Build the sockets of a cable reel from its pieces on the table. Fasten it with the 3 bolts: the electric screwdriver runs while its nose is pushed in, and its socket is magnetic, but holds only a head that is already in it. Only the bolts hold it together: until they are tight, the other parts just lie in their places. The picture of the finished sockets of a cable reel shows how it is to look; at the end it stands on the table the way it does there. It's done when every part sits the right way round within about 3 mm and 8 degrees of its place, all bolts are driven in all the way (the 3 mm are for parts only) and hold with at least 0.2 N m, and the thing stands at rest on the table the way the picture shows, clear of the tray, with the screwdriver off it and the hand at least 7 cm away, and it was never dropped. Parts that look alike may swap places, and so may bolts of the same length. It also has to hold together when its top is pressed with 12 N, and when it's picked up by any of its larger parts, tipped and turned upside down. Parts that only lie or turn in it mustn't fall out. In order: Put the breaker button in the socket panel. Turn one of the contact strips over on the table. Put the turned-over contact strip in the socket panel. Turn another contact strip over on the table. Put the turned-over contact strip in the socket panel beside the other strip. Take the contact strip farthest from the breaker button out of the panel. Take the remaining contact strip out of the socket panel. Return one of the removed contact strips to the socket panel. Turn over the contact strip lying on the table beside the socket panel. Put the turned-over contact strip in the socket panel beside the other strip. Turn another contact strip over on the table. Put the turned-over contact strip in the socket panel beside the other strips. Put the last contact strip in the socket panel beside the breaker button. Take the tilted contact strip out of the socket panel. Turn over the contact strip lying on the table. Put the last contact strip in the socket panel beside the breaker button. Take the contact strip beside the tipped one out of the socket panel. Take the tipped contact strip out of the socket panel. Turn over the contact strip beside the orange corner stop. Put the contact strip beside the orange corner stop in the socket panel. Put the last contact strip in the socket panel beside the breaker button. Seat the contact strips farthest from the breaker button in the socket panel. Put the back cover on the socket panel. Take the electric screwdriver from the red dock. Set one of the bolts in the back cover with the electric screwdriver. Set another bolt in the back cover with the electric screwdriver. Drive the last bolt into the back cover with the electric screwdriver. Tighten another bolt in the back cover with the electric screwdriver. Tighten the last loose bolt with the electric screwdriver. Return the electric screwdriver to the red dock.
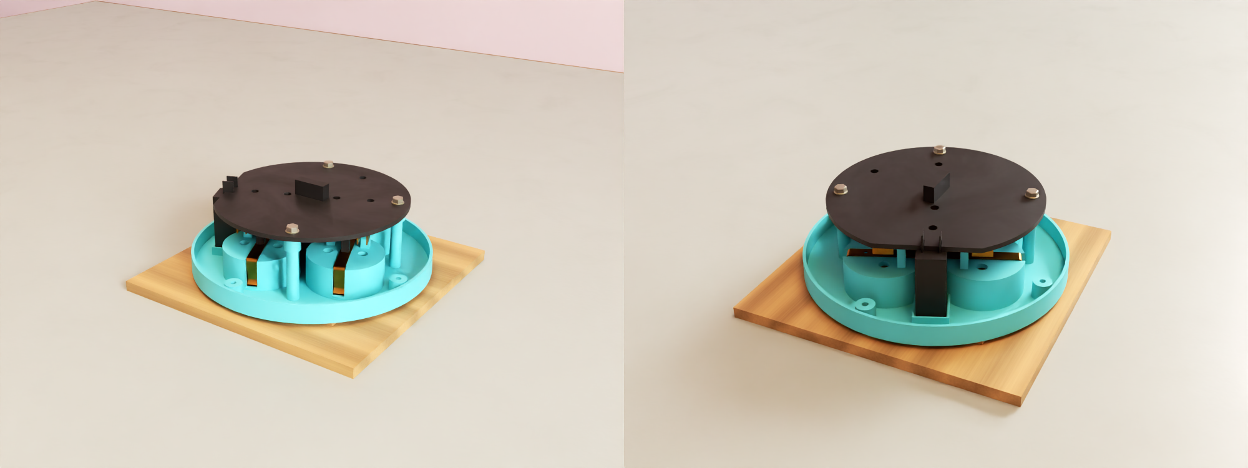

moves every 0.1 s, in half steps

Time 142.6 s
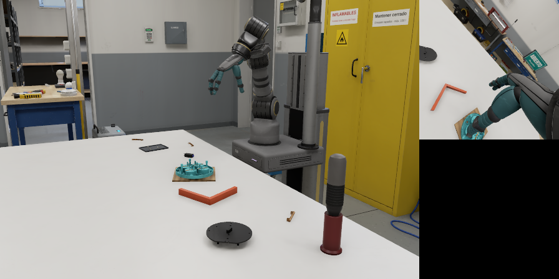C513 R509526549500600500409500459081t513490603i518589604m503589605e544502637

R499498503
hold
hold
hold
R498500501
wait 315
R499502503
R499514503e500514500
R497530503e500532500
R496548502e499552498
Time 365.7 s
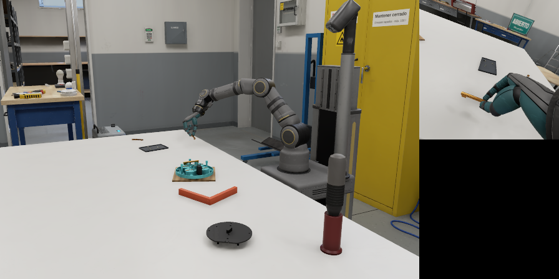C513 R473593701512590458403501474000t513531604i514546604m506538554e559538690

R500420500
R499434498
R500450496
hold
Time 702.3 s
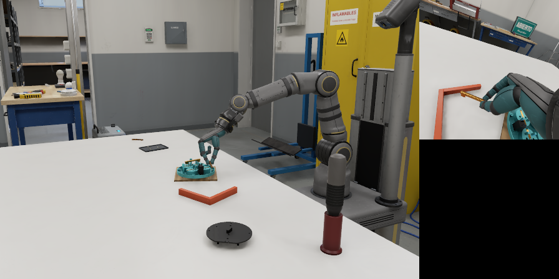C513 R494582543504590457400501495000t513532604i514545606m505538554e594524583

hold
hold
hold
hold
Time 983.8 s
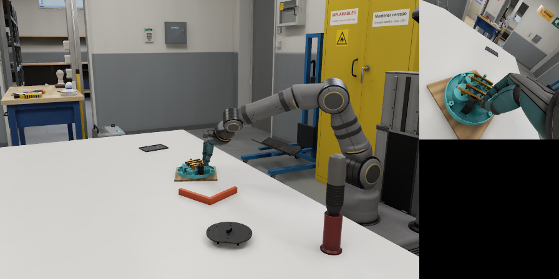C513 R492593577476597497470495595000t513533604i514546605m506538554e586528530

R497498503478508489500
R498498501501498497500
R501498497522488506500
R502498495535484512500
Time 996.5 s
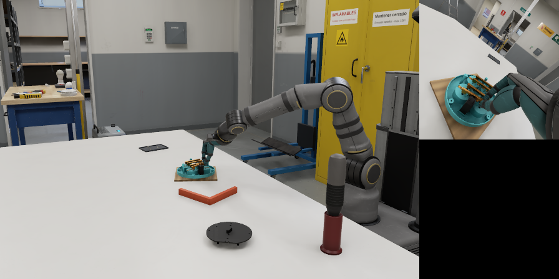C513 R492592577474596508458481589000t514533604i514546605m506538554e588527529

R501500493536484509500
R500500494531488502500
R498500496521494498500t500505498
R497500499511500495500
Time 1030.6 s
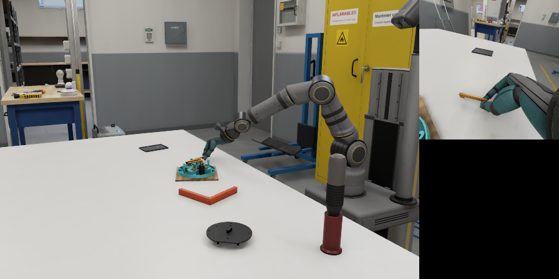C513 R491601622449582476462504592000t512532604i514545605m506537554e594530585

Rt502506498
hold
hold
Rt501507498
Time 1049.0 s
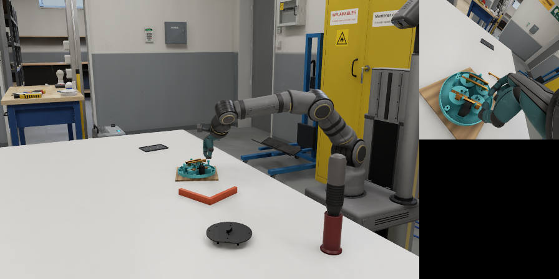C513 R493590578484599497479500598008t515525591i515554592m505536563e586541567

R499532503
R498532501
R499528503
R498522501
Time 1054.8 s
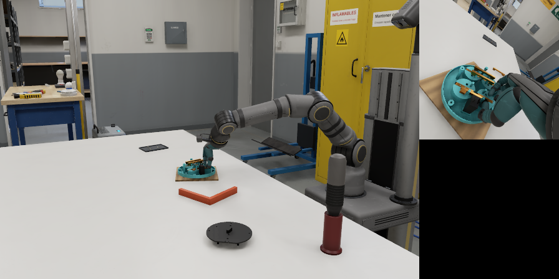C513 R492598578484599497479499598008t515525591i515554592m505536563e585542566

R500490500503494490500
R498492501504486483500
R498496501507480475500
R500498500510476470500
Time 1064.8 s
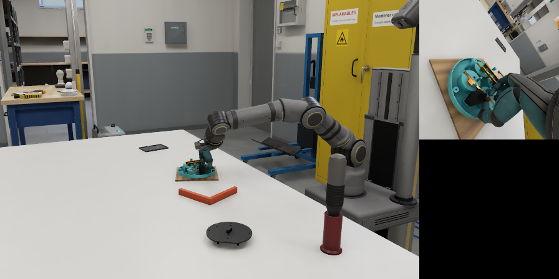C513 R493599578507600504460499592008t515525591i515554591m505536562e579547567

hold
hold
hold
Ri499500501
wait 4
Ri500500501m501500500
Rt500502499i500497499m501500499
R500500500t501503498i501496498m500500497
Rm500500497
Rt500502499m500500497
Rm500500497
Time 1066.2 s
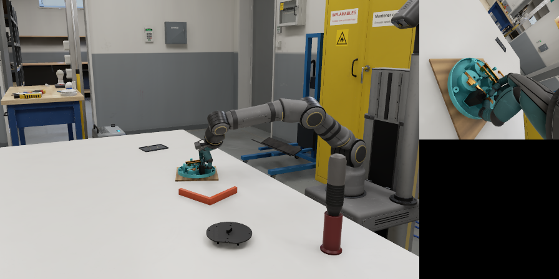C513 R493599578507600504460499592003t515528589i515551590m505536559e579547567

R498500501i500499500
Rt500501500i500499500m500500497
Rt500502500i500498500
R501502502
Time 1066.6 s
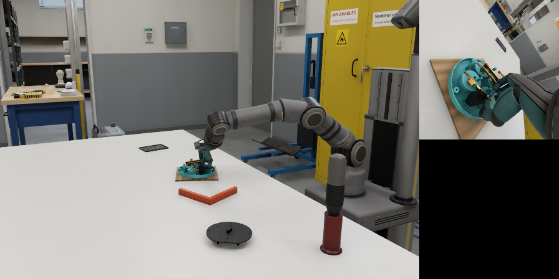C513 R493599578507600504460499592002t515529589i515550590m505536556e579547567

Ri500498500m500501499
Rt500502500m500501499
hold
R500500500t500503500i500498500
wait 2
Ri501497499
hold
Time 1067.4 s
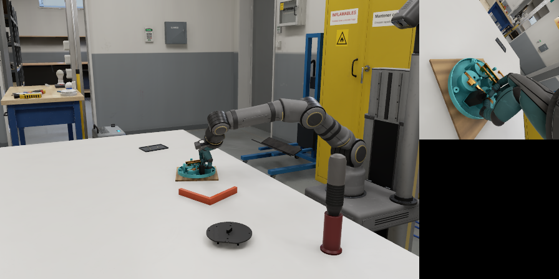C513 R493599578507600504460499592001t515530590i516549591m505537554e579547567

hold
Ri500497499
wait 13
R499500503
R497496503
R498494505
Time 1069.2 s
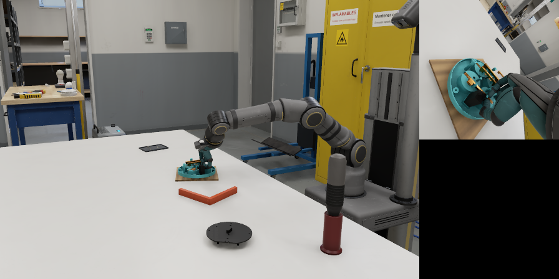C513 R493599578507600504460499592001t515530590i515549591m505537554e579547567

R498490505t501503499i501497499
R498486505
R500482504t500503499i500497499
R500482504
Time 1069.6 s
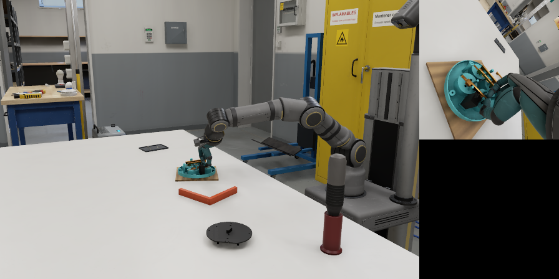C513 R492596579507600504460499592000t515532590i516547590m505537554e579547567

R502482504
R502482504t500502499i500498500
R501484502t500502499
R498488501
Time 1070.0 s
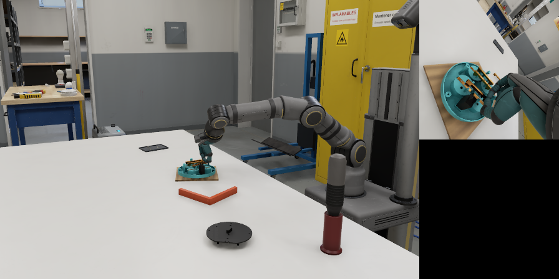C513 R493594579507600504460499592000t515533589i516544590m505537554e579546568

Rt500503499i500499500
hold
Ri500499500
hold
Ri500498500
hold
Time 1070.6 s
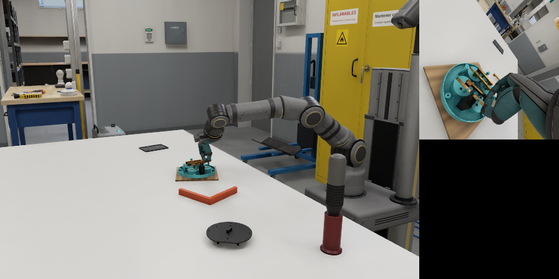C513 R492593579507600504460499592000t515534590i516544590m505537554e579547568

Rt500503499
hold
hold
Rt501503499
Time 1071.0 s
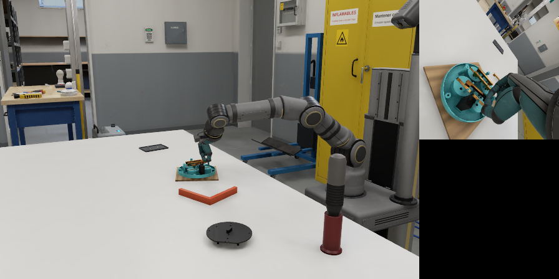C513 R492593579507600504460499592000t514534590i516544590m505537554e579547568

hold
Ri500498499
hold
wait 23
R503496501
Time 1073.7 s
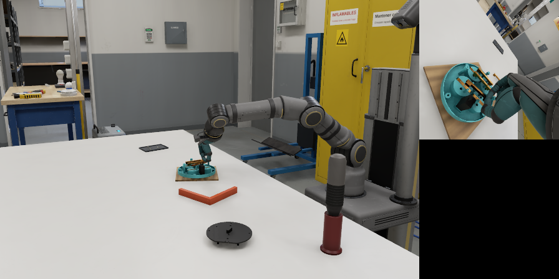C513 R492593579507600504460499592000t515534590i516544591m505537554e579547568

R505486502
R512478504
R526474511
R543476515
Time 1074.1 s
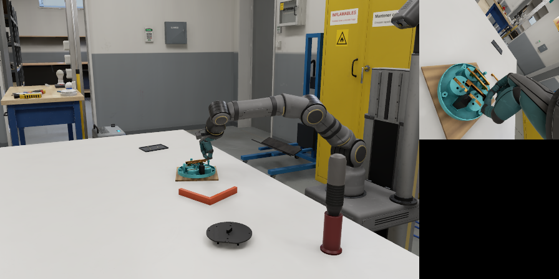C513 R494591580507600504460499592000t515534590i516544591m505537554e581544568

R559482517
R567488510
R566494493498496501500
R560498473498492501500
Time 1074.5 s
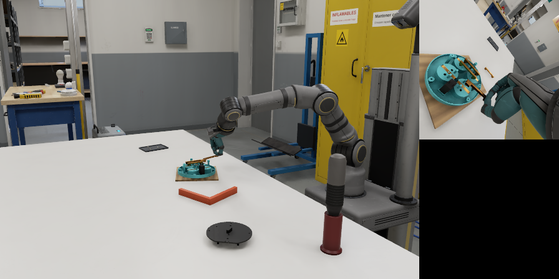C513 R504588582507600504460499592000t515534590i516544591m505537554e591535570

R551502456496488502500
R542506444497486503500
R536506436497484503500
R535504432497484503500
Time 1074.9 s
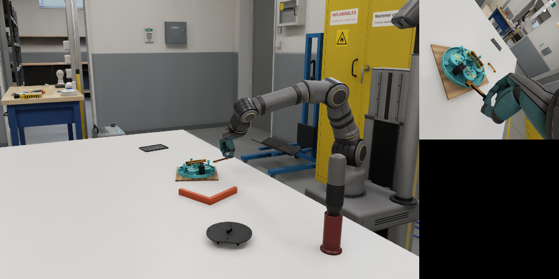C513 R512589573504600502453500588000t515534590i516544591m505537554e599530571

R530502432497484503500
R529502432497486503500
R529504432497486503500
R529510434497486503500
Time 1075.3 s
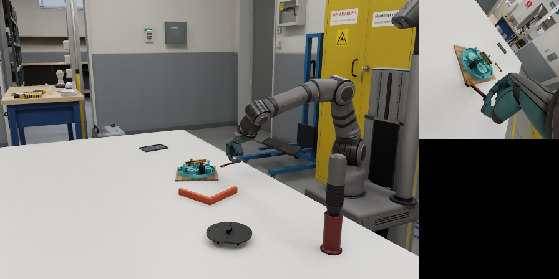C513 R517589562502600501445500584000t515534590i516544591m505537554e604529571

R525522445496488502500
R518532458496492502500
R510542477
R504544490
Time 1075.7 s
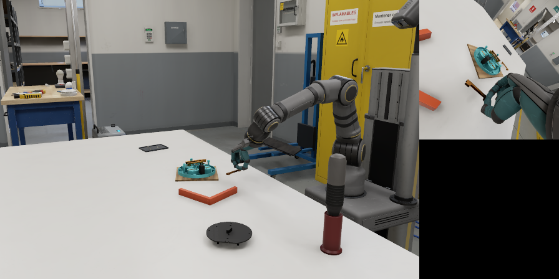C513 R521594554501600500441501581000t515534590i516544591m505537554e606529570

R501540497
R500530500
R500518500
hold
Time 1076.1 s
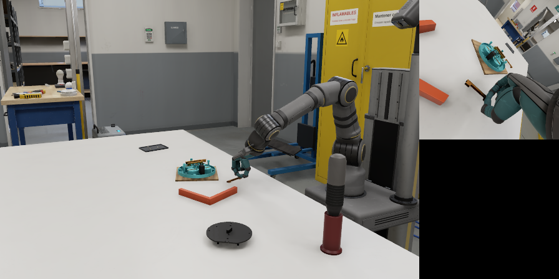C513 R521600553501600500441501580000t515534590i516544591m505537554e605529568

hold
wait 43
R499508503
R499516503
R499522503
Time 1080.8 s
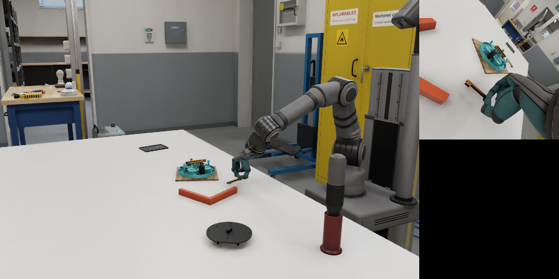C513 R521601553501600500441501580000t515534590i516544591m505537554e605529568

R498522501
R498516501
hold
hold
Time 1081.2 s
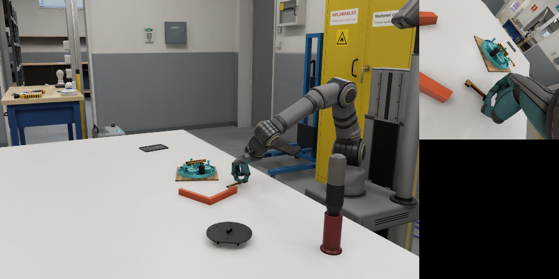C513 R521604553501600500441501580000t515534590i516544591m505537554e604530567

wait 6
R501500502
R501502502
R501504502
R501506502
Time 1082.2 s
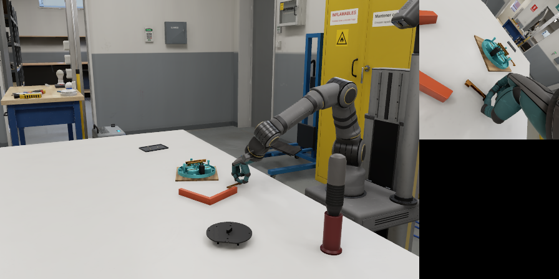C513 R521605553501600499441501580000t515534590i516544591m505537554e604530567

R501506502
R500506500
R500506500
R498500501
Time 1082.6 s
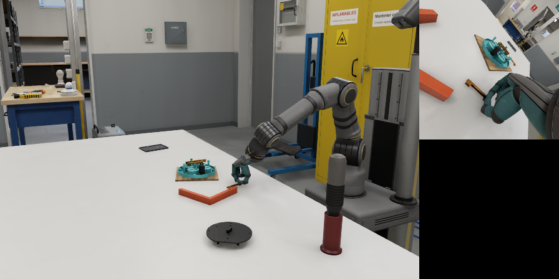C513 R521605553500600499441501580000t515534590i516544590m505537554e604530567

hold
hold
hold
hold
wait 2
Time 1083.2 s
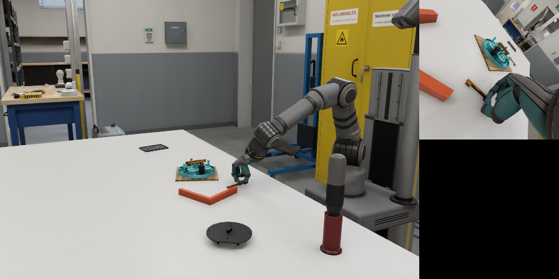C513 R521605553501600499441501580000t515534590i516544590m505537554e604530567

hold
R500500500
hold
R498498501t500498500i500503501m500500502
Rt500491501i499510501m500498504
Rt499487501i498513501m500499506
Ri498512501m500500505
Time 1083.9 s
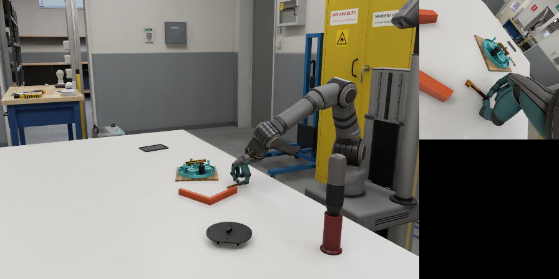C513 R521605553501600500441501580005t514527591i515552591m505536558e604530567

Ri499506500m500501504
hold
hold
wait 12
R501492502
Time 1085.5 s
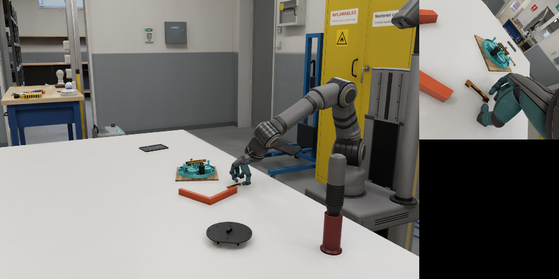C513 R521605553501600500441501580014t514521591i514558591m505537562e604530567

R501484502
R502478504
R504478505
R503484503
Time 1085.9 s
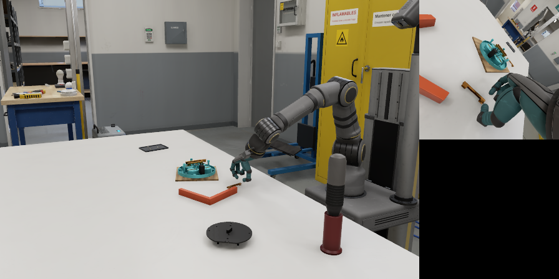C513 R521602554501600499441501580014t514521591i514558591m505537562e605529568

hold
hold
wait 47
R499498503501498502500t501501499i500499500
R499490503506496504500
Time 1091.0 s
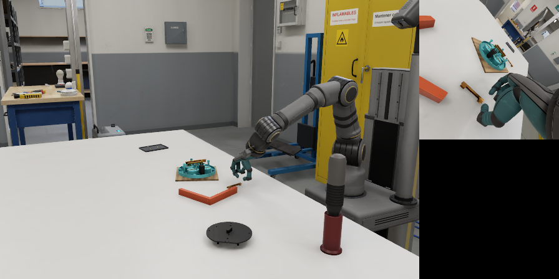C513 R522601554501600500440501580014t514521591i514558591m505537562e605529569

R501480502513494510500t501508497i501493498m500500499
R502474499516492513500t501515494i502487494m500500497
R502474499516492513500t502521490i504481489
R500482500t502517492i503486492m500500497
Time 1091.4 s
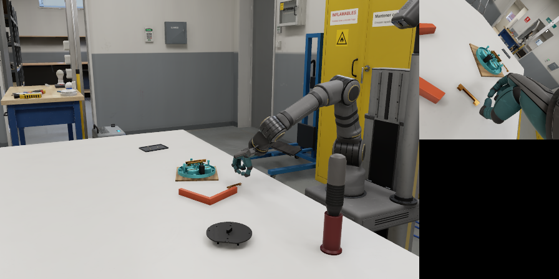C513 R522597554494600507437491577000t515535585i517545586m505537560e607528569

R498490501507498506500t499490504i498509506m500499500
R499496503m500500502
hold
R501500502500500500500t500495502m500500502
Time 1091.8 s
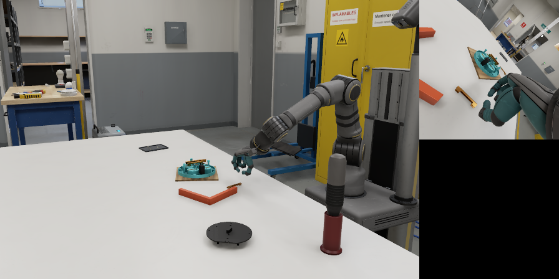C513 R522596554492599510437487577006t514527589i515553591m505537561e608528569

Rm500500502
hold
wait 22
R496506502
R494520500
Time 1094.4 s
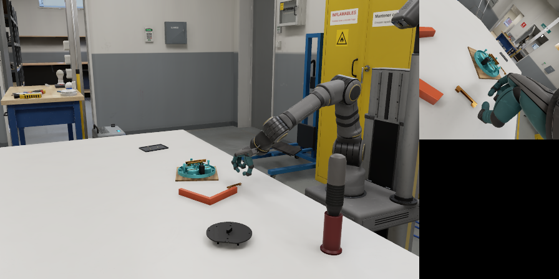C513 R522597554492599510437487577008t514525590i515554592m505536562e608528569

R491534499
R488544498
R489544500
R492536501
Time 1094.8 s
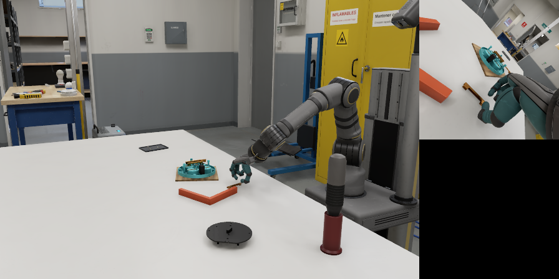C513 R520604554492599510437487577008t514525590i515554592m505536562e606530566

R496524502
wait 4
Rt500500501
hold
hold
